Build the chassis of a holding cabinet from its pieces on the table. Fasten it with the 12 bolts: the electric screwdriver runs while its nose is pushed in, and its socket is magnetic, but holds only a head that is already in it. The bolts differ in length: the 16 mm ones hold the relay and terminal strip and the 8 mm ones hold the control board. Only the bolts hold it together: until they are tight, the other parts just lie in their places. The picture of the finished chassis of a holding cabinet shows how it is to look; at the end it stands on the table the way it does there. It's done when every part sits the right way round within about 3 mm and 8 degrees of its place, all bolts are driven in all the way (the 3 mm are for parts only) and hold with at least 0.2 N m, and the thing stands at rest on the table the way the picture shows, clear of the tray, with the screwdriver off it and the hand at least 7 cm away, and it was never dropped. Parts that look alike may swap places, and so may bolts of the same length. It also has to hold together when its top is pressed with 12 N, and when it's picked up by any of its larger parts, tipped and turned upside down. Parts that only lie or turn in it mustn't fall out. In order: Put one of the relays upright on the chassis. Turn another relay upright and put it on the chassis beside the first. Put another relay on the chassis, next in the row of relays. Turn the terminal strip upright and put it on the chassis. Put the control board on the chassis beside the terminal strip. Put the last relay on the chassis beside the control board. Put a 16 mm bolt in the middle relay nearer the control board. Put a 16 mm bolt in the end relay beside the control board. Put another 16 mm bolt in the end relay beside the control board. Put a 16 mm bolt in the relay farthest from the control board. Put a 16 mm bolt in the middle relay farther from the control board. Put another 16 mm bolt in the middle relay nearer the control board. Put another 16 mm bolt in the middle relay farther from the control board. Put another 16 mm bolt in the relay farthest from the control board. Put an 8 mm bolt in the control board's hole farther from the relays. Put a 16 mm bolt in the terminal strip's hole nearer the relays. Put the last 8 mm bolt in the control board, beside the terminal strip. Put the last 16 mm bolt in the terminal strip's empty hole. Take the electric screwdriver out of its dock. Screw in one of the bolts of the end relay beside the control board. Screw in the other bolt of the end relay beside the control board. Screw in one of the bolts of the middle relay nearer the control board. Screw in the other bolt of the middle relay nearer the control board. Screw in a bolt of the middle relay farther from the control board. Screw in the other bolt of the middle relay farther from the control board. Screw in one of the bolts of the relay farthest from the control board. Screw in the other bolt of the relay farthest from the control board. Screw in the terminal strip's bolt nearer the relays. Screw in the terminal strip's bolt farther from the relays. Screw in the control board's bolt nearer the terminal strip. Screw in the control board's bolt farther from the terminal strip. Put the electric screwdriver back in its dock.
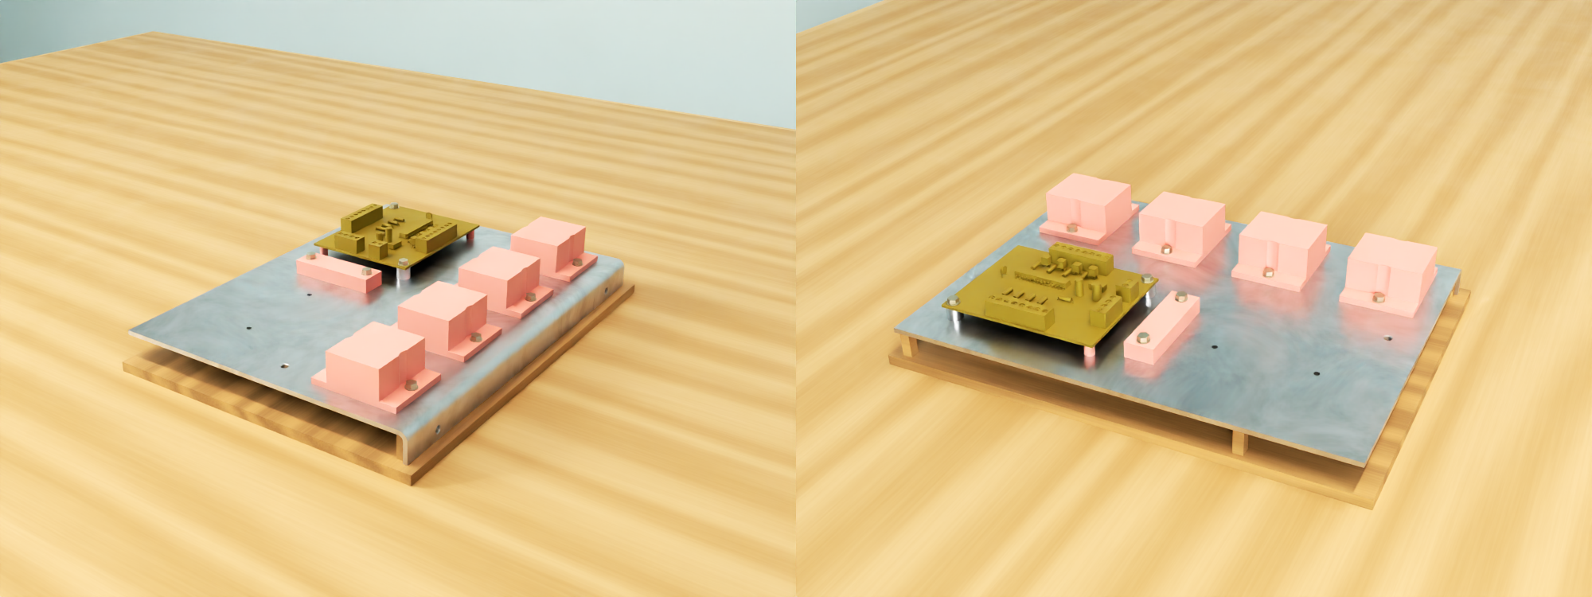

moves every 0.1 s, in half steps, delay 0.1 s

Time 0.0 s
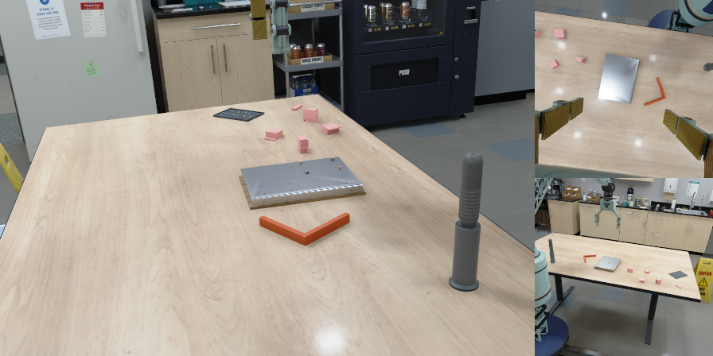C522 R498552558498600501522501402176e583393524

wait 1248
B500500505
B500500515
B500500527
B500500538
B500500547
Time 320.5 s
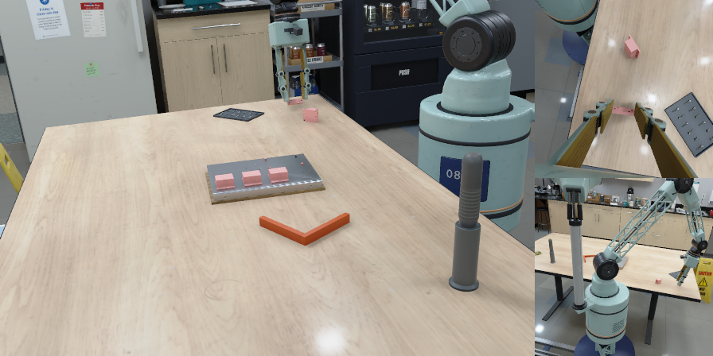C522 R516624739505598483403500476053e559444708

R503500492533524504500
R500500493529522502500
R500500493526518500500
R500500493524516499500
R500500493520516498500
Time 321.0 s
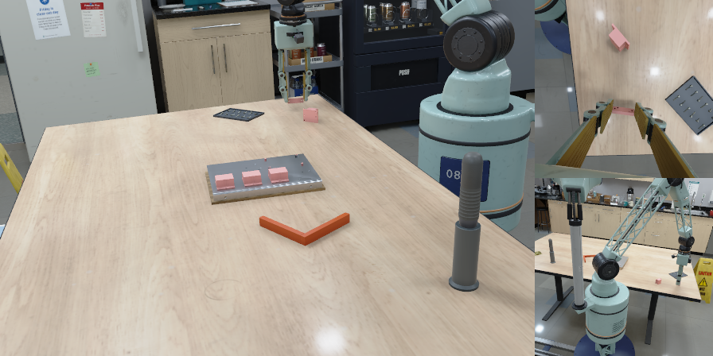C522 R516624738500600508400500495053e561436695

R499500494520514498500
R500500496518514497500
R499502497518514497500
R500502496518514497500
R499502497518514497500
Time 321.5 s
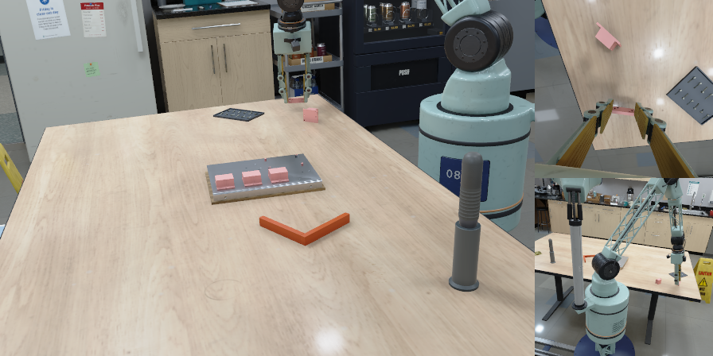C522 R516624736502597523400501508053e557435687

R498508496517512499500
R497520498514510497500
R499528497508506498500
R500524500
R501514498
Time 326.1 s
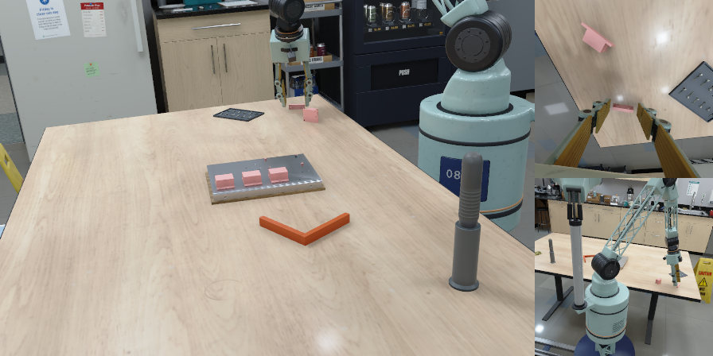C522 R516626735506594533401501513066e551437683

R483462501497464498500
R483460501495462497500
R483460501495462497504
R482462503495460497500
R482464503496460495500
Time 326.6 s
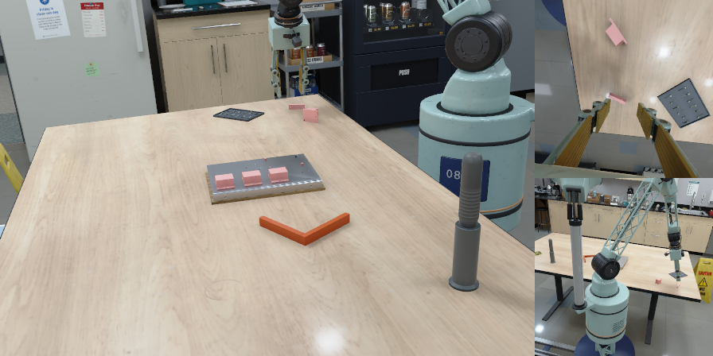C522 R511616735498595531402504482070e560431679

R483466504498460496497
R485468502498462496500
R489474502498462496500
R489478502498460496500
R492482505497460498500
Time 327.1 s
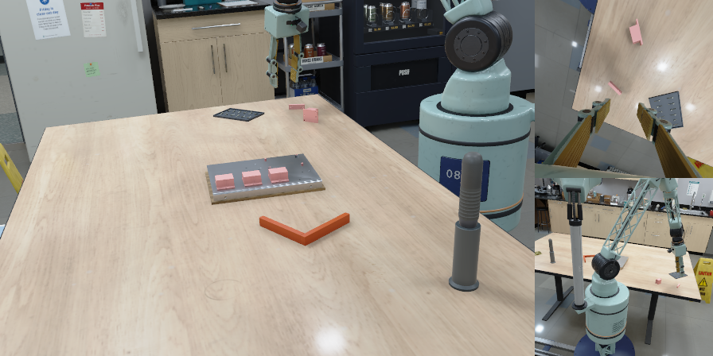C522 R507607736491596527416507446068e568426677

R494486506497462498500
R496490507497462498500
R498494506497460498505
R501498506497460498500
R503502507497460498500
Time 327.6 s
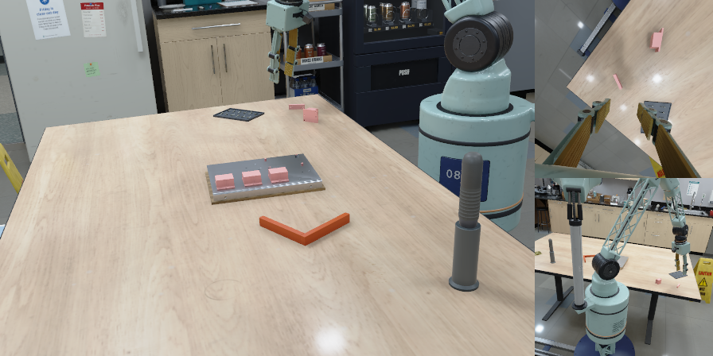C522 R506604737486597521437508422068e572425679

R505506508498460499500
R506508509498460499500
R507512507497460498500
R509514508498460496500
R509516508498460499503
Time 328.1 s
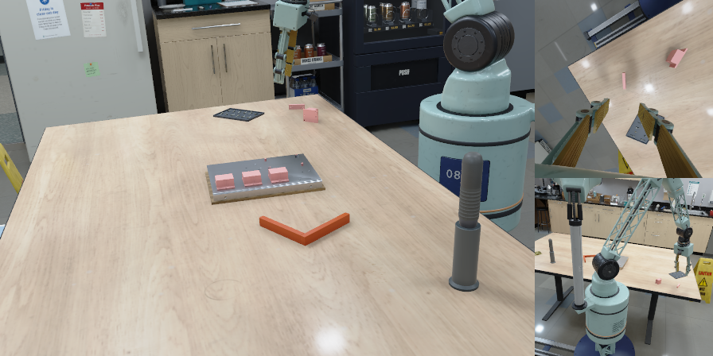C522 R507606739482597514469508405073e574426684

R509516508498462499500
R508514510498462499500
R506514509498460499500
R511514509497460501495
R510514506497460501500
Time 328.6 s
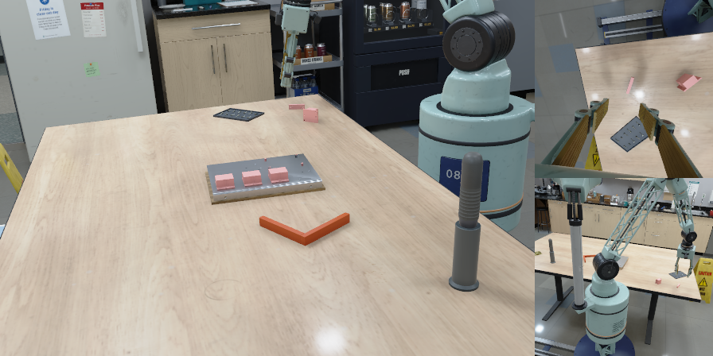C522 R510610741480598506503507400076e573429690

R509512508499462502500
R508510505498462503500
R509512508498462503500
R511512509496460502500
R509510508496460502500
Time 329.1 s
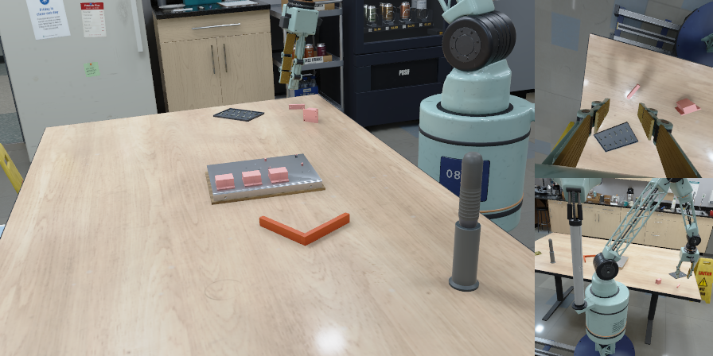C522 R513613743478598497537506407070e574431697

R510510506496462502505
R510510504495462504500
R508510505495462504500
R510510506493462503500
R508508505493462503496
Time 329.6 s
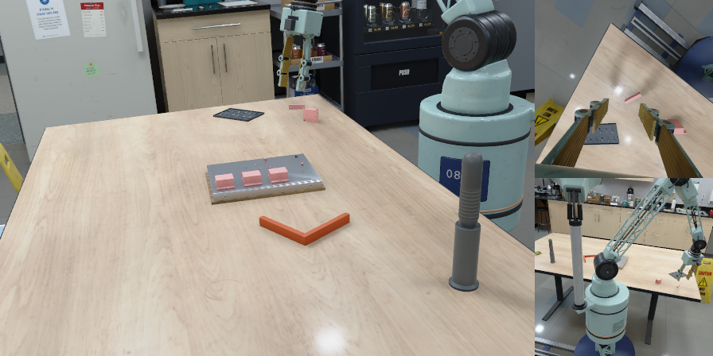C522 R515615745479597487567504426076e573435705

R508508505493462503500
R508508505494462501500
R507508507494462501500
R507510504493462500500
R508510505493462500500
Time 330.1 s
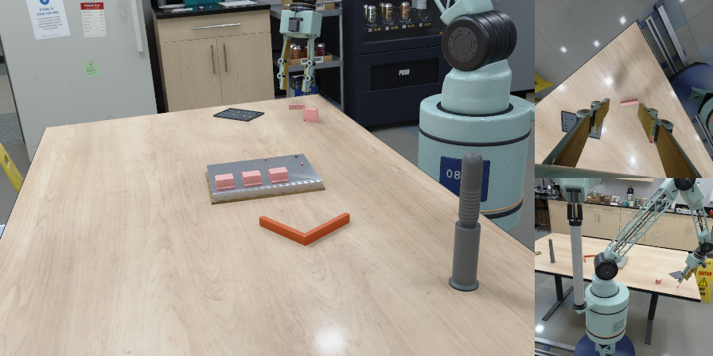C522 R517617746484596475588503453072e572440712

R507512504493464500500
R505520503493468500500
R503526502496476500500
R502528501498488499500
R502522501500496500500
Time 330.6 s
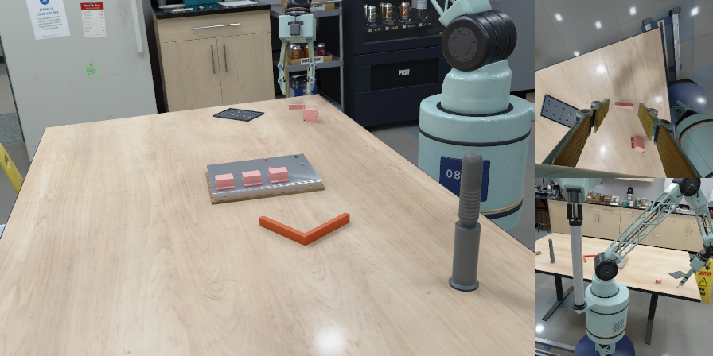C522 R519622747493594466598501481072e567447719

R500512500
hold
hold
hold
hold
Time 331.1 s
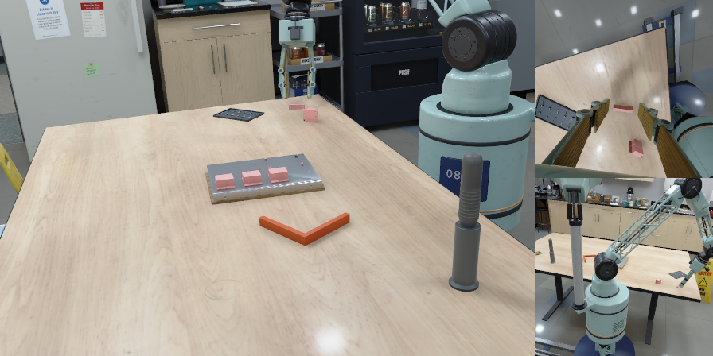C522 R519625747493594466599501483072e565449720

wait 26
R500504500500500500503
R499508497
R499516494500500500493
R498522489
R498524489
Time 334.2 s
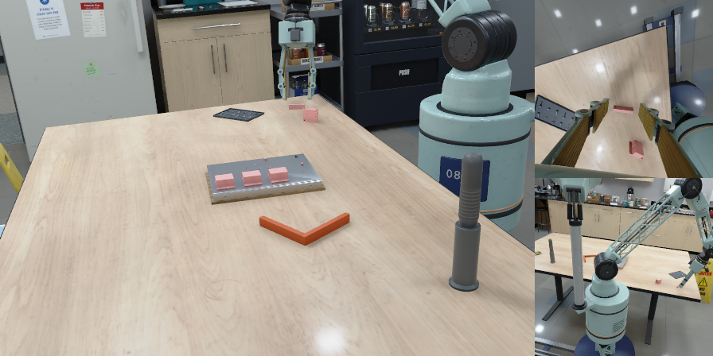C522 R519626747493594466599501483075e565450721

R499520490
R499512494500500500500
R499504497
hold
R502498501500500500460
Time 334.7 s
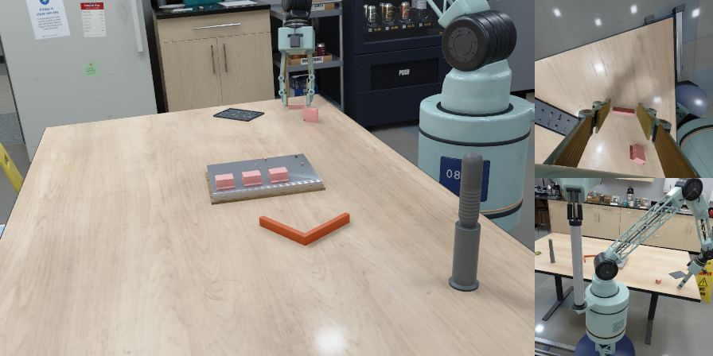C522 R519630745494594466599501483067e562452722

R500500500500500500460
R500500500500500500460
R500500500500500500460
R500500500500500500490
R500500500500500500490
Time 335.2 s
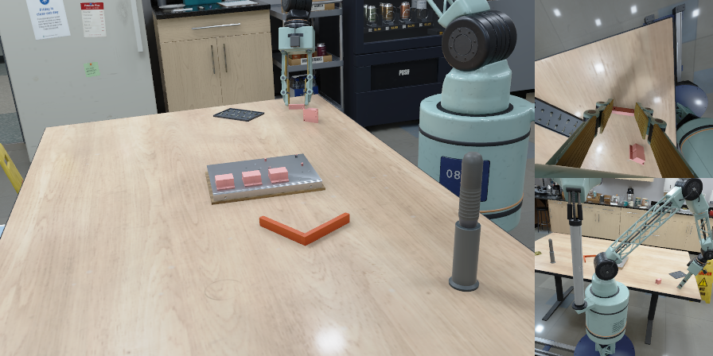C522 R519630745493594466599501483054e563452722

R500500500500500500490
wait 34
R500492500
R500482500
R498462492503502499500
R496446481506504499500
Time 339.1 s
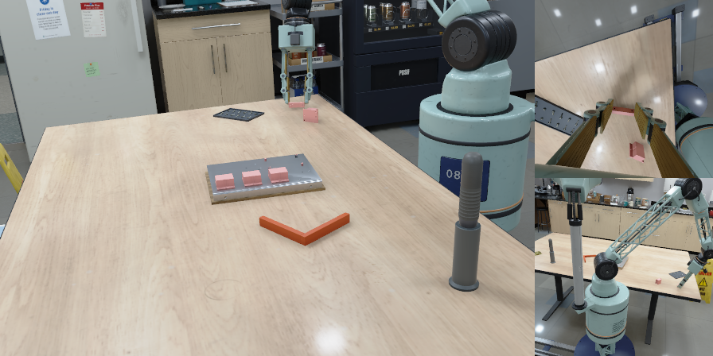C522 R519627744493594466598501482053e564449720

R491446451514510497500
R483460423521516492500
R478472401527520491500
R476472400528522489500
R477472405524520492500
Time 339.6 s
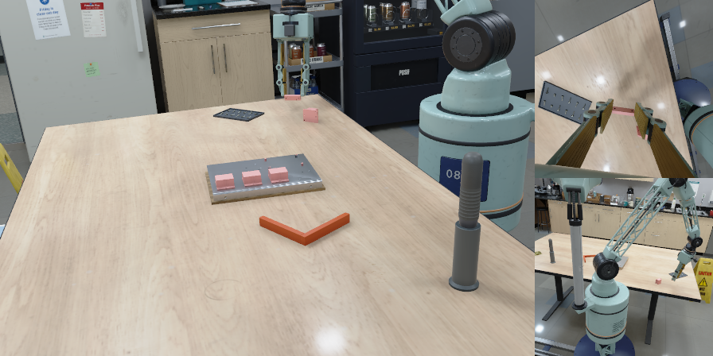C522 R515617728494598483595501470053e566437700

R479474413520518491500
R481478417518516490500
R481482422518518490500
R483484423518518490500
R481486422516518489500
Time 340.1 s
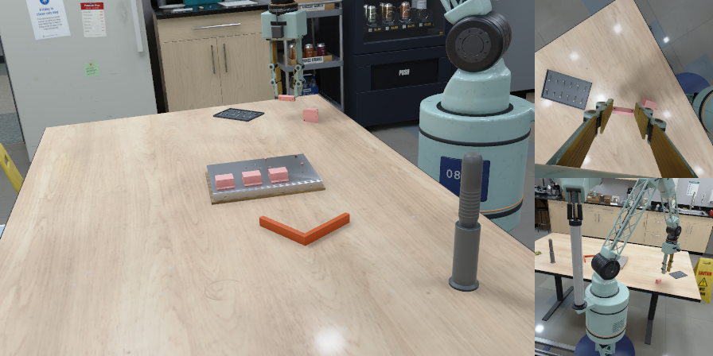C522 R510611706500600503589501455053e564427674

R480486419517518487500
R480488419519518486500
R480488416519518486500
R480490416517520485500
R477492410518522483500
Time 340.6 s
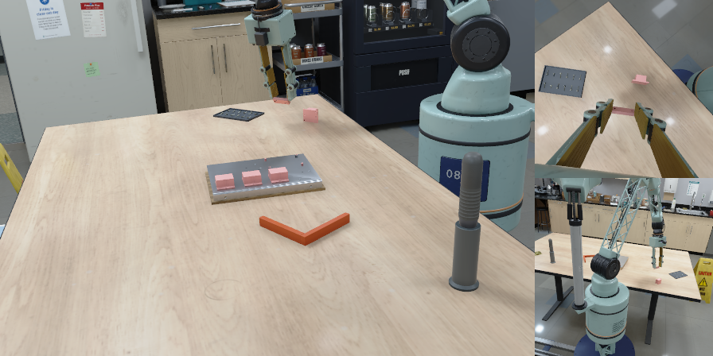C522 R504607682514597521580502440053e555427650

R476494404517522480500
R473496400518522478500
R473498400518524478500
R474502399518526476500
R475504397516526475500
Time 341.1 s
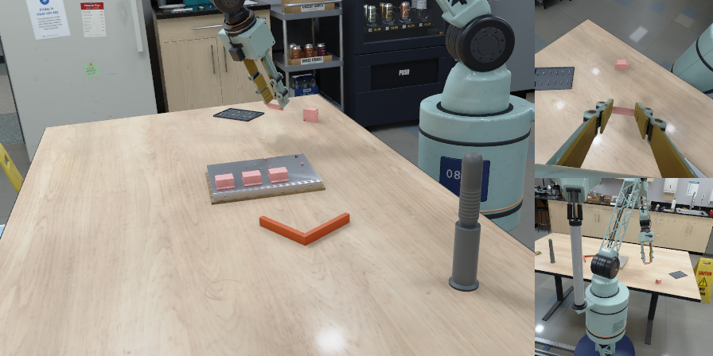C522 R499606660533589533568502427053e541434635

R473506393517526473500
R473510393515526472500
R472514395514526471500
R473516397512526470500
R473518397512526470500
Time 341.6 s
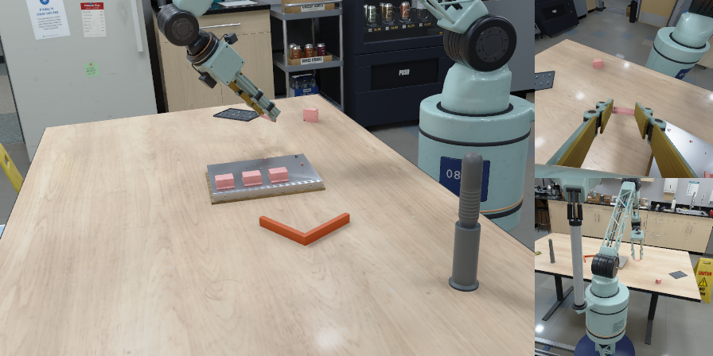C522 R492607633558573536552502414053e519454616

R475520397510528469500
R475522397509528468500
R474522399509528468500
R474524399507528467500
R476524400505530465500
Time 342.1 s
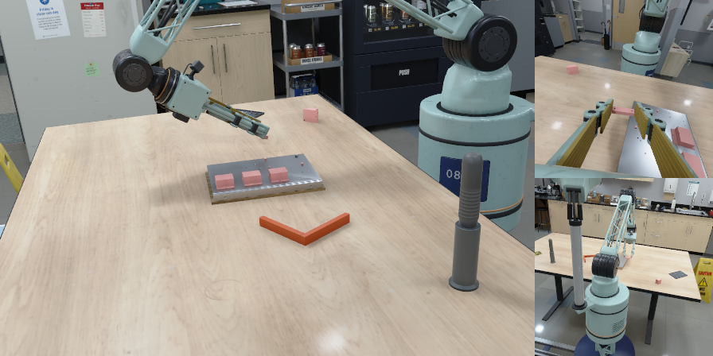C522 R484612604582550528531502405053e496487601

R481534414502526471500
R487546438501520477500
R495548464500514486500
R497542486
R498524499
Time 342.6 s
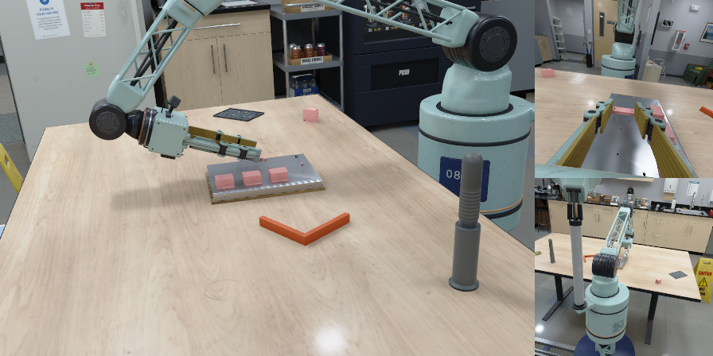C522 R481621590592534518519501402053e485511596

R499512502
hold
hold
hold
R500500500
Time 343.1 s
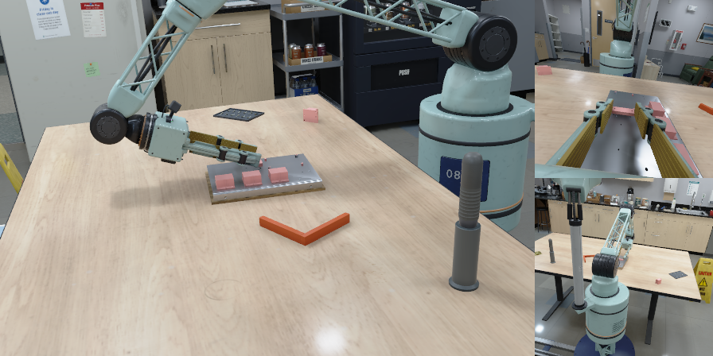C522 R481623590592535517518500402053e485512597

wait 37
R500504500
R499510502503500499500
R499512502
R500510500
R502508501
R500506500
